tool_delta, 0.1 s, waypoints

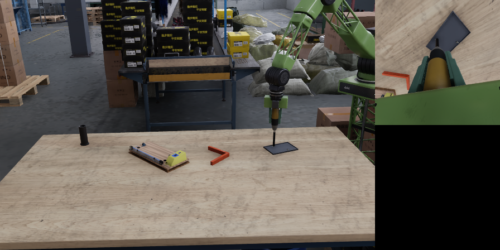R 419 709 1795, 0 100 -2, 96 0 -27, 34. Base. Camera 845, -1 37 93, 100 3 0

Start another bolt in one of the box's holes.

R498502500500500522490 B500500500
